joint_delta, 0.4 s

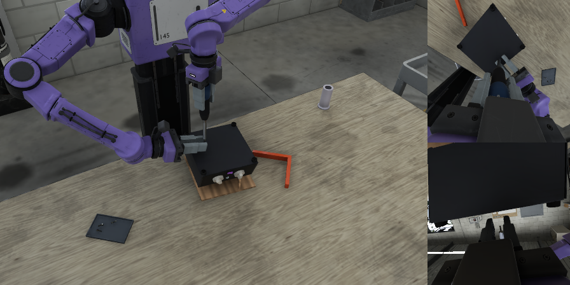R joints 64 65 81 107 7 -40 70, 451 -95 146, 15 96 -22, -99 16 0, 20. L joints 118 2 73 82 -30 -96 129, 452 -83 301, 0 0 -100, 46 -89 0, 34. Torso joints 767. Base. Camera 1193 -460 919, -64 35 -68, 48 88 1

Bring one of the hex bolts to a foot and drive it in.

R502541494502511455506500 L502506504501506496494466
